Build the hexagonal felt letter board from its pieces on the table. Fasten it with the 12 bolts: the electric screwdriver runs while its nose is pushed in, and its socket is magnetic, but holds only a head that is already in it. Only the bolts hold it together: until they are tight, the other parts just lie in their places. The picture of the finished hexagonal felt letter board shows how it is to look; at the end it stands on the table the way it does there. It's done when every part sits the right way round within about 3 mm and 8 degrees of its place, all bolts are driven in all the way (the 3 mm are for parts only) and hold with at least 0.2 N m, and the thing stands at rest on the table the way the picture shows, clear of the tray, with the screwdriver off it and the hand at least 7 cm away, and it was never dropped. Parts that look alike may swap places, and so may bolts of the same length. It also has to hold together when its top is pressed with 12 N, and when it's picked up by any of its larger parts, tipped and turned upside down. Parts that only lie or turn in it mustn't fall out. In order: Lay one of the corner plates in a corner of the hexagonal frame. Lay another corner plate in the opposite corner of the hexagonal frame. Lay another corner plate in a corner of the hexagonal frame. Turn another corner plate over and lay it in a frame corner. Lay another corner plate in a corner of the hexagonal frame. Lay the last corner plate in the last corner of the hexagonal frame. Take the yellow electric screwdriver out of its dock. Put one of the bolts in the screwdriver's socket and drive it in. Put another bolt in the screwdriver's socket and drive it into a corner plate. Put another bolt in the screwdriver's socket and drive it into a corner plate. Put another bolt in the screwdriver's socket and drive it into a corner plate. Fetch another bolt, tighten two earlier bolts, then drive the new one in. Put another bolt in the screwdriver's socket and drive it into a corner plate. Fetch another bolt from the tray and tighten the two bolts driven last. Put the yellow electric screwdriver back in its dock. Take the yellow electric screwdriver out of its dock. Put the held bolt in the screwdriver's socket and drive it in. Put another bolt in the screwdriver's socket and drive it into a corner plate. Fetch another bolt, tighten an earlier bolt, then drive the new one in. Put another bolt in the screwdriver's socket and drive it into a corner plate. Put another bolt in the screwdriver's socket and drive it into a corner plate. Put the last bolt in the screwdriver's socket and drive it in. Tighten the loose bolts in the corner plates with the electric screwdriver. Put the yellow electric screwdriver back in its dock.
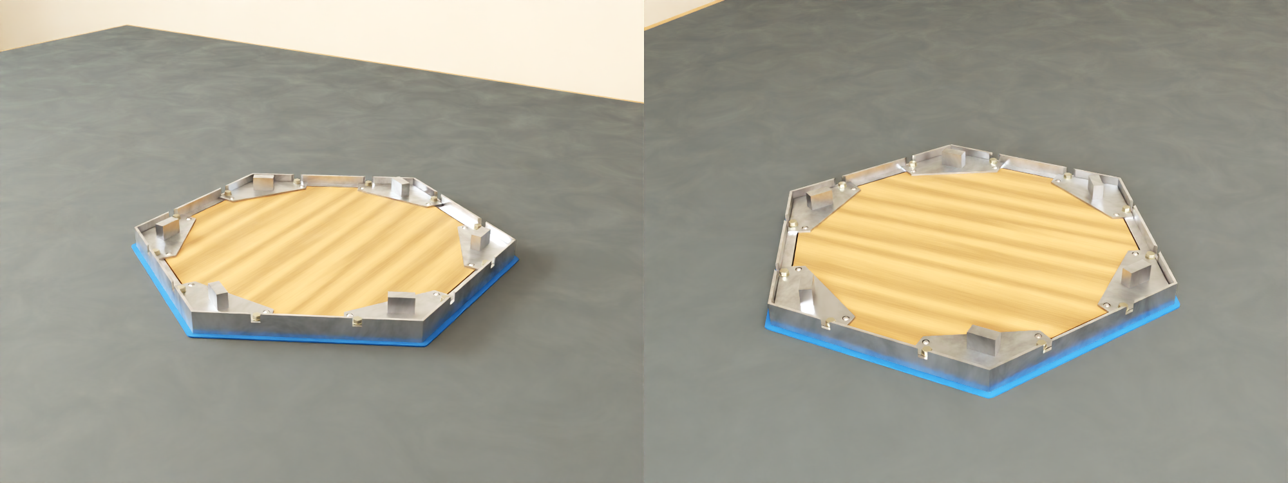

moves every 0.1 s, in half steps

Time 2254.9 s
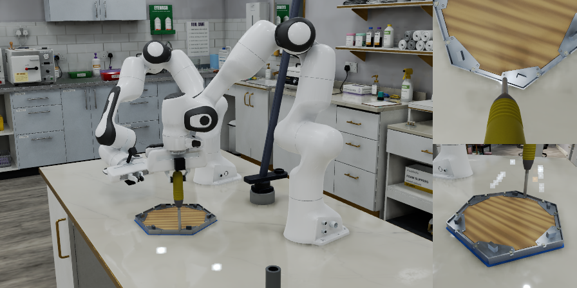C513 R421650741562526426423500436010e429536830 L465628662499600505596499528034e562511665

hold
hold
hold
hold
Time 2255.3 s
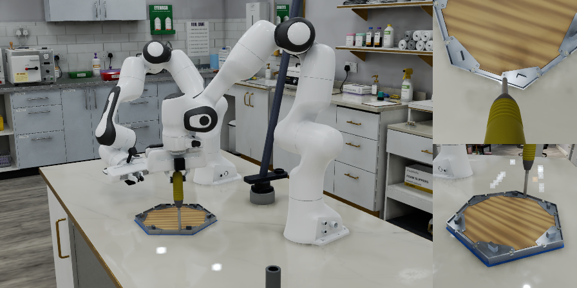C513 R421650741562526426423500436010e429536830 L465628663499600505596499528034e562511665

hold
hold
hold
hold
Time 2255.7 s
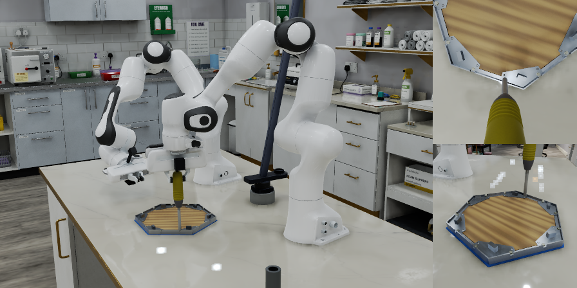C513 R421650741562526426423500436010e429536830 L464628663499600505596499528034e562511665

hold
hold
hold
hold
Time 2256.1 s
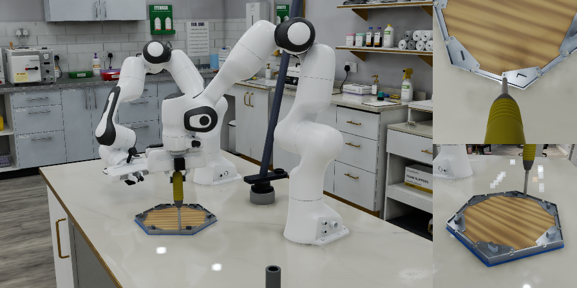C513 R421650741562526426423500436010e429536830 L464628663499600505596499528034e562511665

hold
hold
hold
hold
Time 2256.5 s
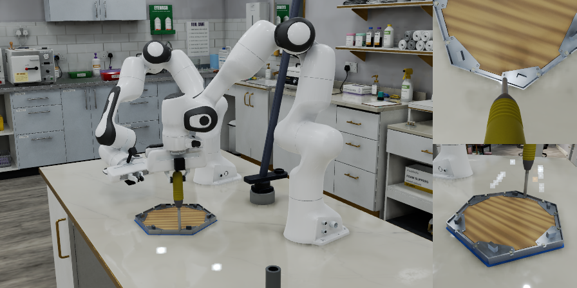C513 R421650741562526426423500436010e429536830 L464628663499600505596499528034e562511665

hold
hold
hold
hold
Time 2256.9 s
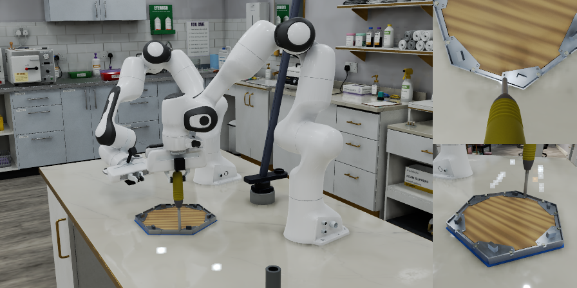C513 R421650741562526426423500436010e429536830 L464628663499600505596499528034e562511665

hold
hold
hold
hold
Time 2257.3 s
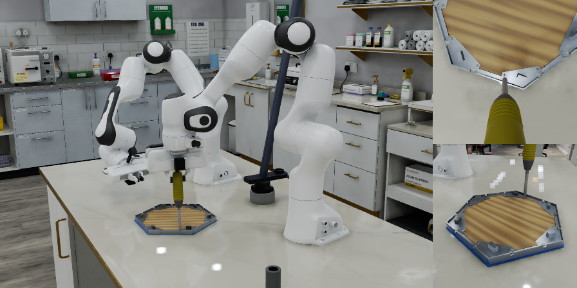C513 R421650741562526426423500436010e429536830 L464628663499600505596499528034e562511665

hold
hold
hold
hold
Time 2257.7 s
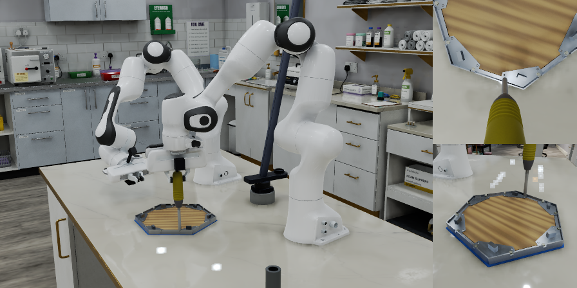C513 R421650741562526426423500436010e429536830 L464628663499600505596499528034e562511665

hold
hold
hold
hold
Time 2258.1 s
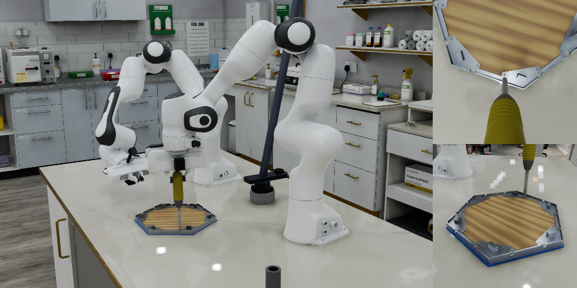C513 R421650741562526426423500436010e429536830 L464628663499600505596499528034e562511665

hold
hold
hold
hold
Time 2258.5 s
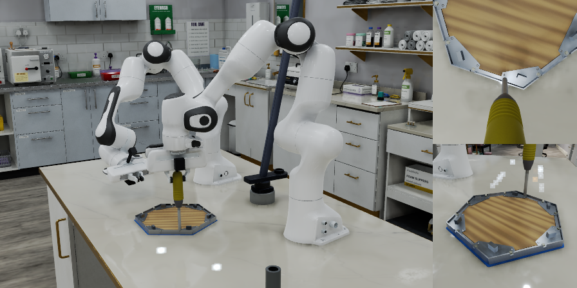C513 R421650741562526426423500436010e429536830 L464628663499600505596499528034e562511665

hold
hold
hold
hold
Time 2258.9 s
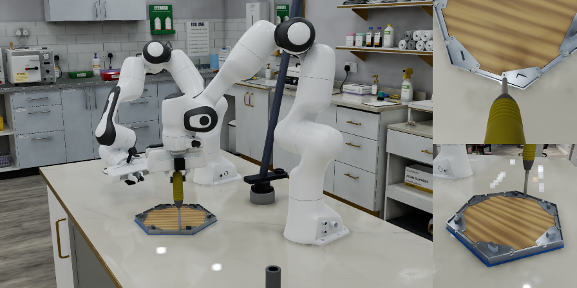C513 R421650741562526426423500436010e429536830 L464628663499600505596499528034e562511665

hold
hold
hold
hold
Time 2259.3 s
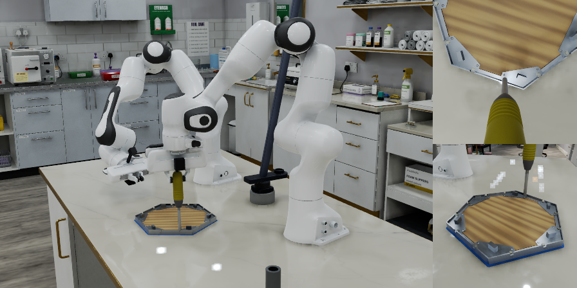C513 R421650741562526426423500436010e429536830 L464628663499600505596499528034e562511665

hold
hold
hold
hold
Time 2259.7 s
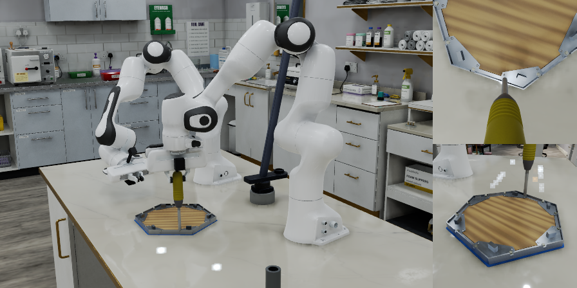C513 R421650741562526426423500436010e429536830 L464628663499600505596499528034e562511665

hold
hold
hold
hold
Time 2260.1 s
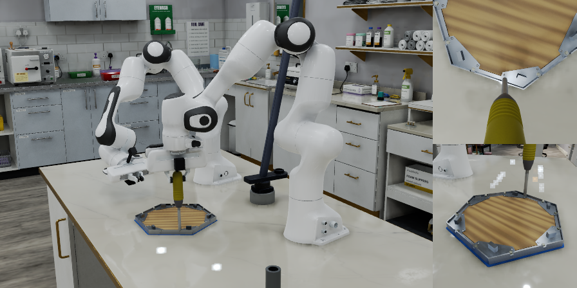C513 R421650741562526426423500436010e429536830 L464628663499600505596499528034e562511665

hold
hold
hold
hold
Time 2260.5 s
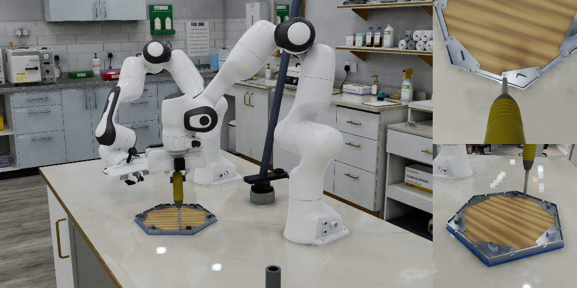C513 R421650741562526426423500436010e429536830 L464628663499600505596499528034e562511665

hold
hold
hold
hold
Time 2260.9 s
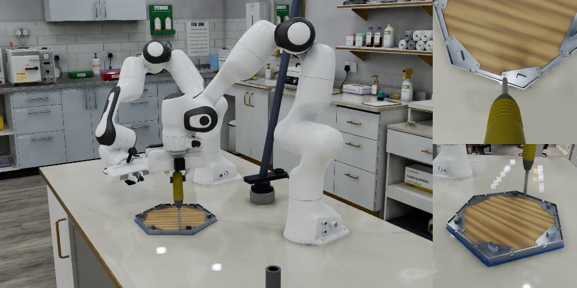C513 R421650741562526426423500436010e429536830 L464628663499600505596499528034e562511665

hold
hold
hold
hold
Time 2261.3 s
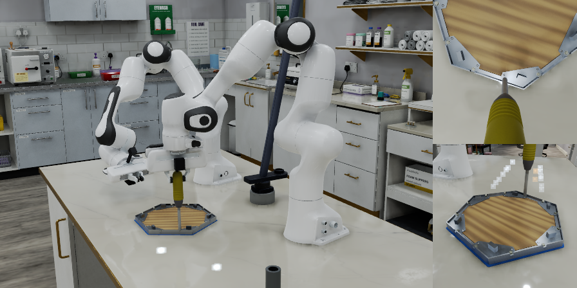C513 R421650741562526426423500436010e429536830 L464628663499600505596499528034e562511665

hold
hold
hold
hold
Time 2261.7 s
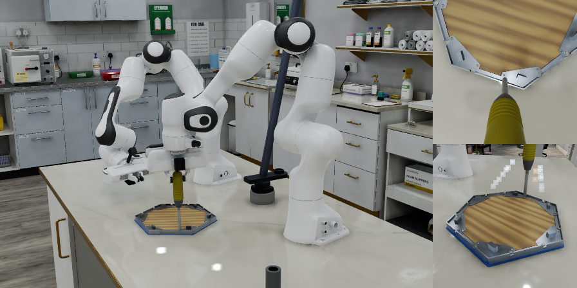C513 R421650741562526426423500436010e429536830 L464628663499600505596499528034e562511665

hold
hold
hold
hold
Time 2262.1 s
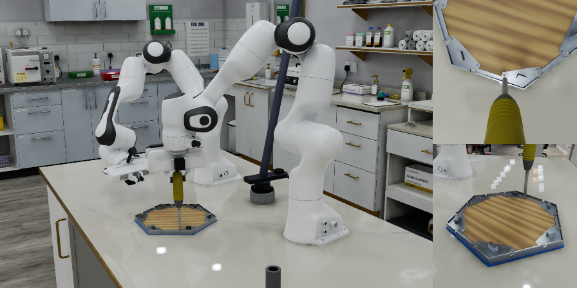C513 R421650741562526426423500436010e429536830 L464628663499600505596499528034e562511665

hold
hold
hold
hold
